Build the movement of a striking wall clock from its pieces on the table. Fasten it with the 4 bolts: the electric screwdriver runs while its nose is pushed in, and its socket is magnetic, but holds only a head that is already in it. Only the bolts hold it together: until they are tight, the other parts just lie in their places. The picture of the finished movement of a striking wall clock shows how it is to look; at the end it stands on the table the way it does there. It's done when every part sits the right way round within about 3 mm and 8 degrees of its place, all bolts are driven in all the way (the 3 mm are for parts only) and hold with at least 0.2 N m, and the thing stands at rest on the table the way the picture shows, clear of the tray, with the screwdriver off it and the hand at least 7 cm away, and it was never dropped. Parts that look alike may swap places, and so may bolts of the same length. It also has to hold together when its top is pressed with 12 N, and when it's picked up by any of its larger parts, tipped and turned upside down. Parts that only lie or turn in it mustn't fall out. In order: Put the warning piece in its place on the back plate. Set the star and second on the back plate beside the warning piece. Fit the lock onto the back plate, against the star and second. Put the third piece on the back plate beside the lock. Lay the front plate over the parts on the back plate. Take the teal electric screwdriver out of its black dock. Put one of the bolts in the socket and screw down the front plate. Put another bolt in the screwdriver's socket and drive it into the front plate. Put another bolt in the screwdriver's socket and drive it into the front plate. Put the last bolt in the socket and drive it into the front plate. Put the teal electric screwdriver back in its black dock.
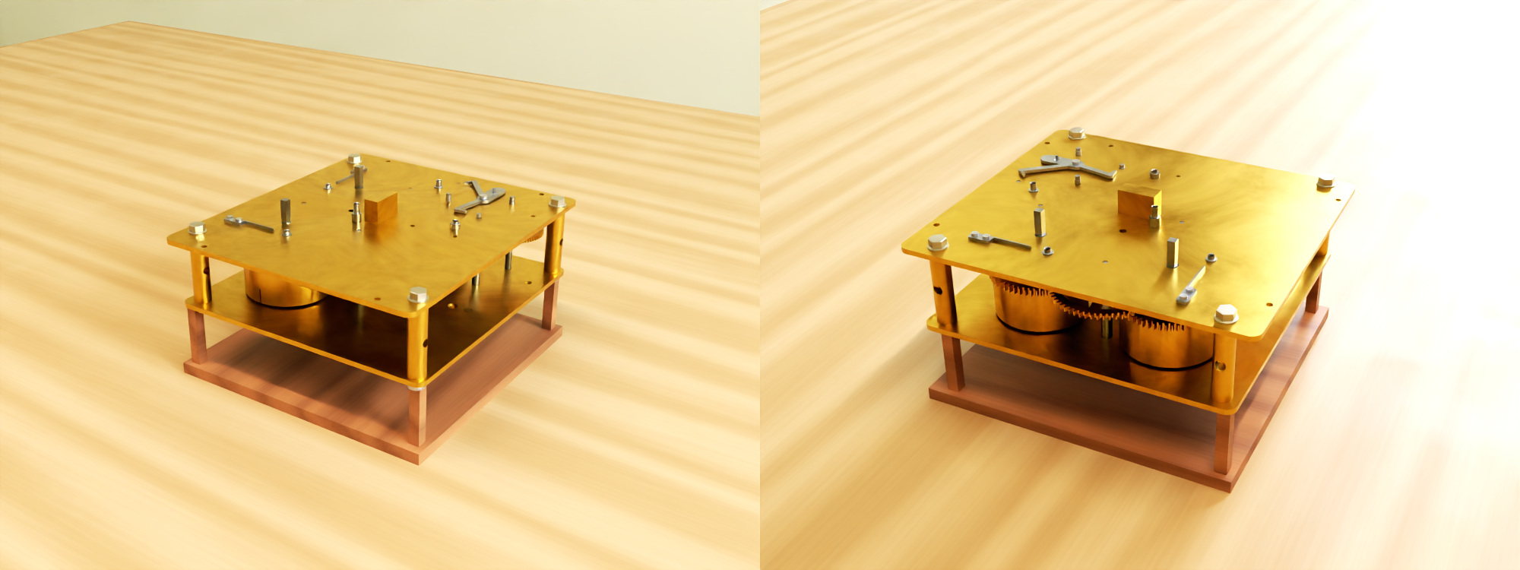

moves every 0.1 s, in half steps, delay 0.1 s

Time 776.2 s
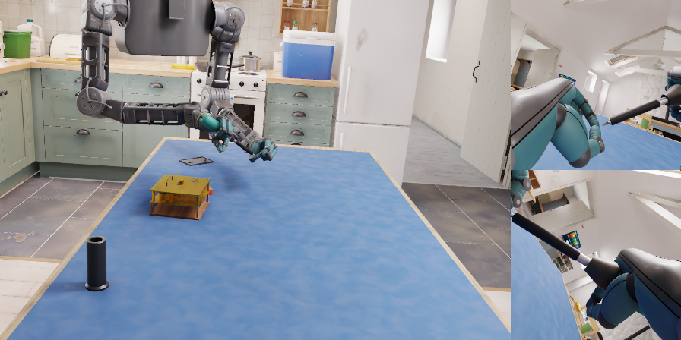C516 R482595632513558419572439468000t514533623i519539621m506542577r490538574e367579692 L508611659474537411429556544000t518461606i519450608m506456566r490458559e462582787

hold
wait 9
R498498499 L505500504
R495498496499500504500 L516498509
R490496491498500508500 L527494514500502500500e536502519
R486492485497502510500 L537488515498506501500
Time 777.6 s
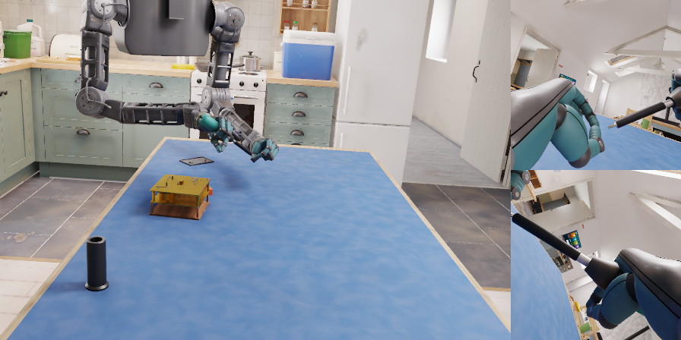C516 R481595631512557419573440469000t514533623i519538621m506542577r490538574e367579692 L510611661474537411429556544000t518461606i519450608m506456566r490458559e463582788

R481490480495502511500 L540482512497512503500m500500501e572498524
R478492477494502515500 L534476506496520505500
R475492472493502517500 L524472497494526505500i500502498r500500501
R475490472493502517500 L514470488494532507500t500499500i500499499m500501503r500501503
R473490471493502517500 L504470480496536507500t500501500i499495500m500501505r500501505
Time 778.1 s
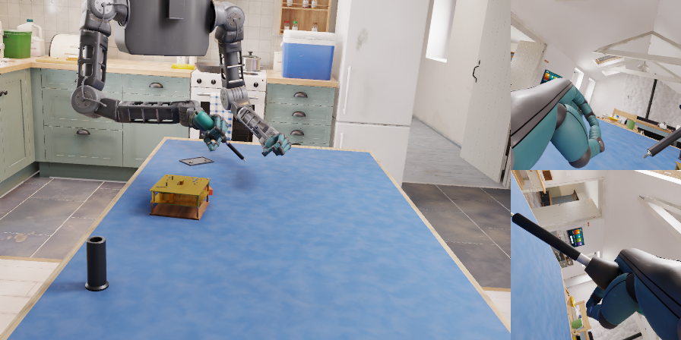C516 R475593625504553415580447471000t514533623i519538621m506542577r490538574e364578689 L517605663458533415436555553000t518461606i519449608m507456566r490458559e481581792

R474488474493502517500 L502474480500536508500t500502500i499494500m500499504r500501505
R474488474492502519500 L499478481502536507500t500503500m500499504r500501504
R473490473492502519500 L497482480506536508500m500500502
R472490475493502517500 L497482480510536507500i500498500m500500502e579472467
R473490477491502516500 L496484480513534506500i500499500
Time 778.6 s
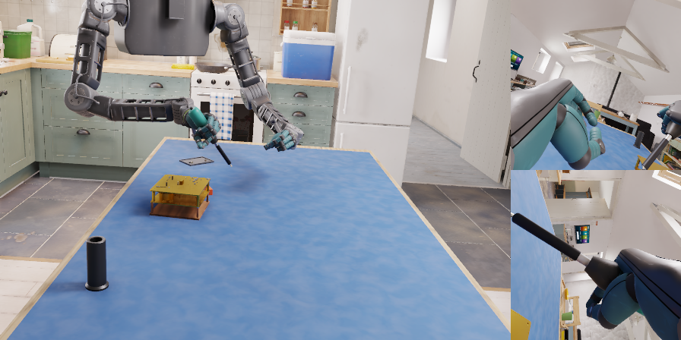C516 R467590617494545411587459473000t513533623i519538621m506542577r490538574e359576684 L515598658429530437455549575000t518463606i518443608m507456573r490460566e507575785

R473490479493502517500 L493486481515534506500t500501500i500499500m500500502
R470488481493502517500 L489488482517532507500i500499500
R470486483493502517500 L486490483521530506500t500502500
R472486483493502517500 L486492485524528505500
R471486485493502517500i505477484e480486482 L483494487526526504500i500499500
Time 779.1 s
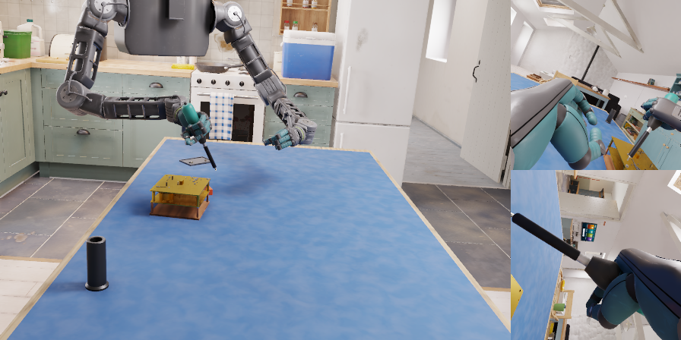C516 R459588613487537408592470475000t513533623i519538621m506542577r490538574e355574682 L512596655413533462474535590001t517465606i519442608m507456575r490460566e518569776

R471486485493502517500 L479496487529524502500
R470486489493502517500 L474498488530522503500t500501500i499498500e533466466
R469486493493502517500i506476482 L471500491532518503500
R468482497493502517500 L469502493533516501500t500501500
R467480499493502517500 L462504493535514502500
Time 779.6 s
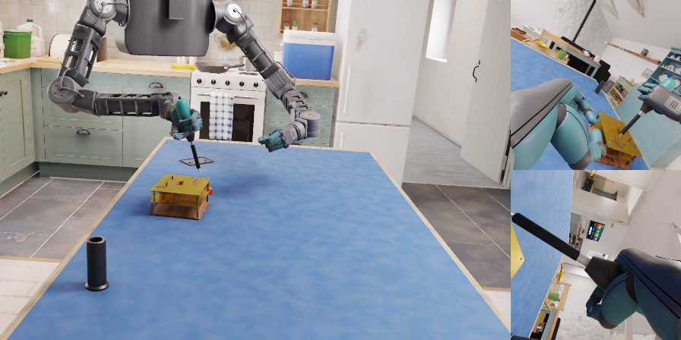C516 R451584610480527406595482475000t514533623i519538621m506542577r490538574e349571678 L506595653407536490492508599003t517466606i518440608m507456575r490460566e527561767

R465478504493502517500i505478484 L462506495535512502500t500501501
R465478513494502515500 L461508499535508500500
R465478521494502515500 L456512501538506499500
R465476525494502515500i505477484 L453514503538504499500
R469476526495502515500 L449516502535502500500
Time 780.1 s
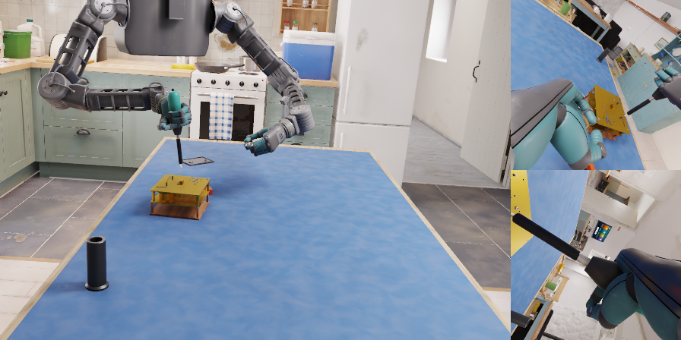C516 R441577614476516404597496475000t514533623i519538621m506542577r490538574e340568677 L493598653407535511501471596004t517467607i518439608m507456575r490460566e530555759

R472478529496502513500 L446518505535500500500
R479484527497502510500i506476482 L444520506538496499500
R484492520498502508500 L443522508537494496500e505486485
R490502512i506476483 L440524511537494496500
R494510505i505478484 L438522513536492498500
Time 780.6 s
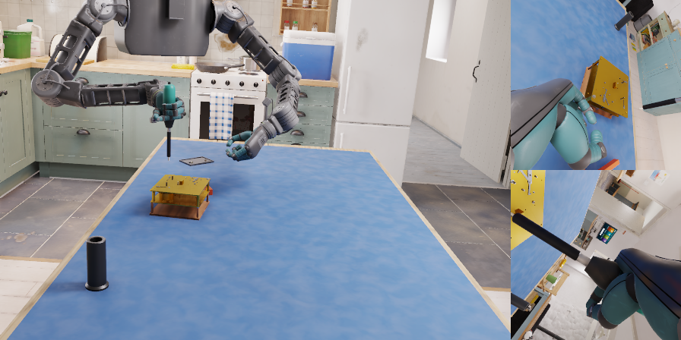C516 R436574619474510404596503474000t513533623i519538620m506542577r490538574e336567678 L480603655407531519498444583004t517467607i518439608m507456575r490460566e530553755

R499516502 L435526514537488496500
R500518500 L435530516535488496500
R500520500i505477483 L435532516533486495500
R498520499 L432532517533484495500
R500520500 L432534517533484493500
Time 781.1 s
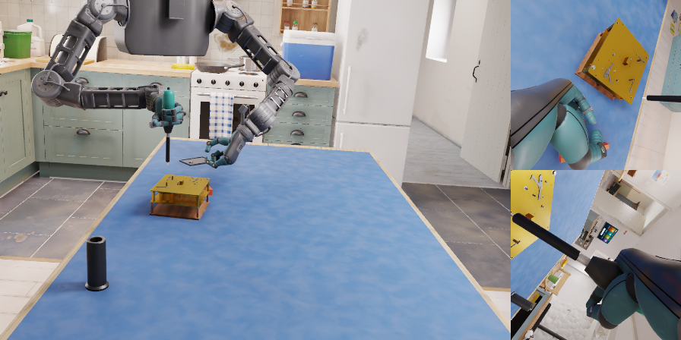C516 R435578620473510404596503474000t513533623i519538621m506542577r490538574e335567680 L463611659406528518488421560004t517467607i518439608m507456575r490460566e529553751

R500520500 L435538516533482493500
R500518500e499498498 L435538514529482494500
R498516499 L442538514525484493500
R499512498 L455532512521488494500e483504480
R500508500 L471522508514490496500
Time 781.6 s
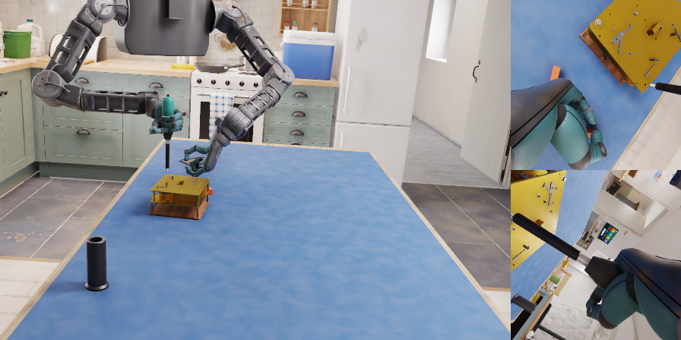C516 R435583620473510404596503474000t513533623i519538621m506542577r490538574e335567680 L446621663405530511476409535004t517467607i518439608m507456575r490460566e523555746

R502504501 L486512504509494498500
L493506502
hold
L500500500
hold
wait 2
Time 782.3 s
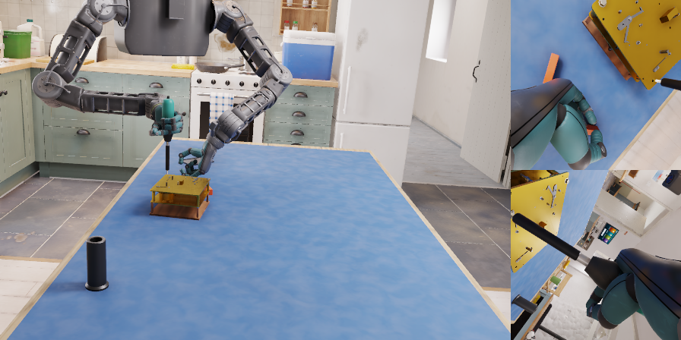C516 R435584620473510404596503474000t513533623i519538621m506542577r490538574e335568681 L443623664405530510474408529004t517467607i518439608m507456575r490460566e522556744

R500498500
hold
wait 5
R500502500500500500500
R499504502
R499504502
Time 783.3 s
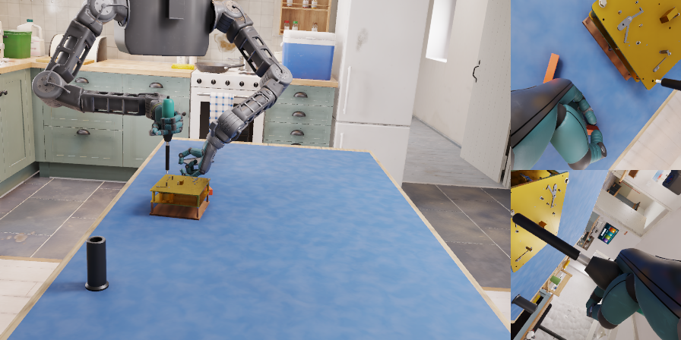C516 R435585620473509404596503474000t513533623i519538621m506542577r490538574e335568681 L443623664405530510474408529004t517467607i518439608m507456575r490460566e522556744

R499502502
hold
R500500500
hold
hold
hold
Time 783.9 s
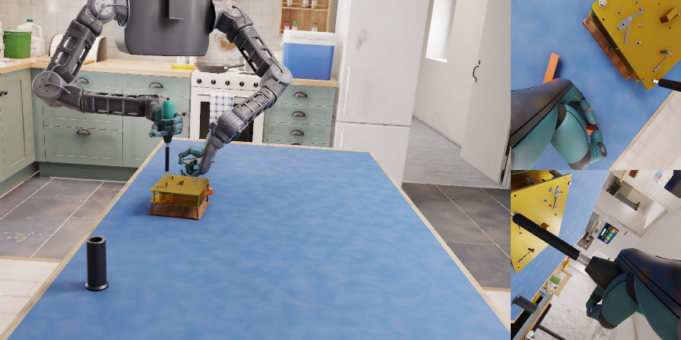C516 R435585620473509404596503474000t513533623i519538621m506542577r490538574e335568681 L443623664405530510474408529004t517467607i518439608m507456575r490460566e522556744

Ri505477484
hold
hold
Ri506476483
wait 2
R498500499
R498502499
R501504498
R501504498
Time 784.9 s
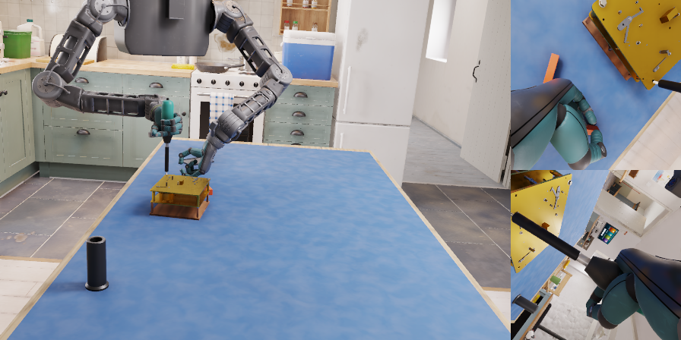C516 R435586620473509404596503474000t514533623i519539621m506542577r490538574e335568681 L443623664405530510474408529004t517467607i518439608m507456575r490460566e522556744

hold
hold
hold
hold
hold
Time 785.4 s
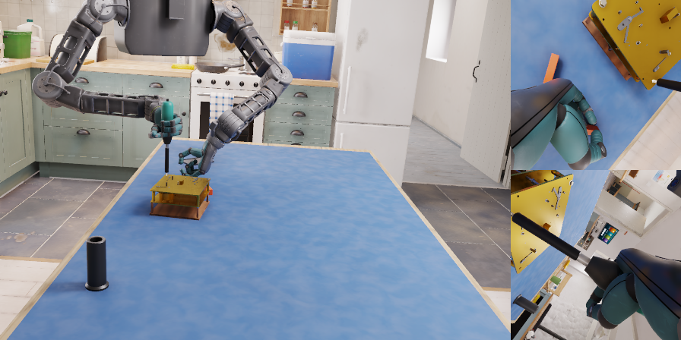C516 R435586620473509404596503474000t513533623i519538621m506542577r490538574e335568681 L443623664405530510474408529004t517467607i518439608m507456575r490460566e522556744

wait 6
R500500500
R500502500
R500504500
R500506500
R500504500
R500502500
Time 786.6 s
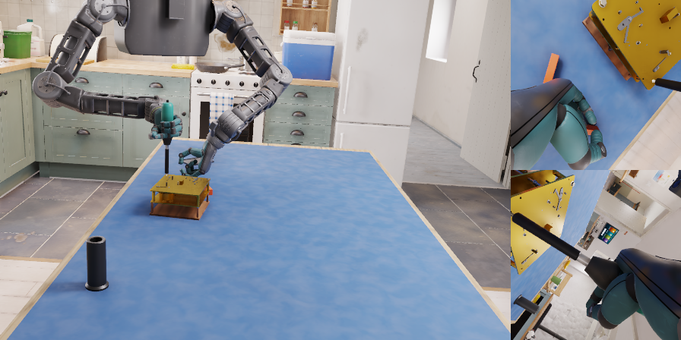C516 R435587620473509404596503474000t513533623i519538621m506542577r490538574e335568681 L443623664405530510474408529004t517467607i518439608m507456575r490460566e522556744

hold
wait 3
R500500500
R500506500
R500512500
R498514499
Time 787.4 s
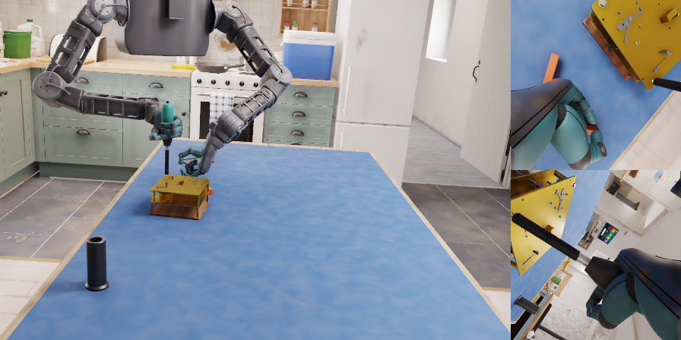C516 R435588620473509404596503474000t513533623i519538621m506542577r490538574e335568682 L443623664405530510474408529004t517467607i518439608m507456575r490460566e522556744

hold
R499510502499500502500
Ri505478484
hold
R498510501
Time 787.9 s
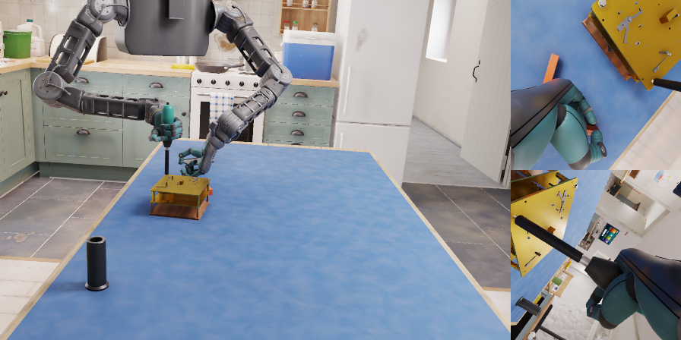C516 R435589620474510404596503474000t513533623i519538621m506542577r490538574e336568682 L443623664405530510474408529004t517467607i518439608m507456575r490460566e522556744

Ri505477484
hold
hold
R499510504i506476482
hold
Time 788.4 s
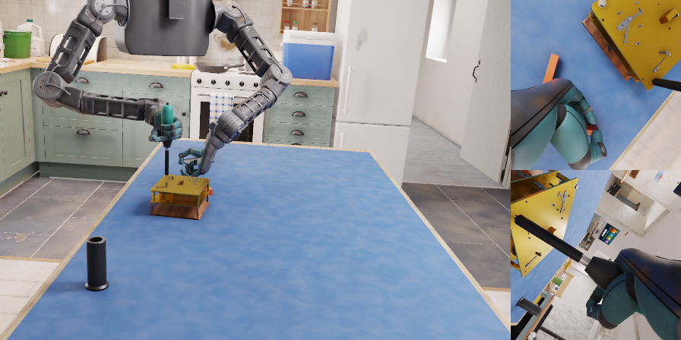C516 R435589620474510404596503474000t513533623i519539621m506542577r490538574e335568682 L443623664405530510474408529004t517467607i518439608m507456575r490460566e522556744

Ri506477483
R498510501i505478484
hold
R499510502
hold
